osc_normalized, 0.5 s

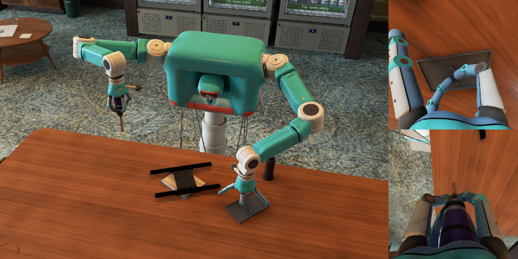R 356 -329 261, -2 0 -100, 78 -63 -2, 23, tips 0 -16 122, 18 0 122, 0 21 122, -18 0 122. L 512 234 29, 0 0 -100, -100 6 0, 8, tips 0 11 109, 94 0 110, 0 -10 109, -95 0 109. Base. Camera 1626 329 1156, -79 -21 -58, -26 96 1

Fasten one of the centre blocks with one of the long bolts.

[0.000, 0.000, 0.000, 0.000, 0.000, 0.000, 0.88, 0.000, 0.000, -0.006, 0.000, 0.000, 0.000, 0.000, 0.000, 0.000, 0.000, 0.000, 0.000, -0.003, -0.008, -0.111, -0.008, 0.006, -0.029, 0.82, 0.000, 0.035, 0.035, 0.019, 0.000, -0.016, 0.000, -0.053, 0.045, -0.023, 0.000, -0.020, 0.000, 0.000, 0.000]
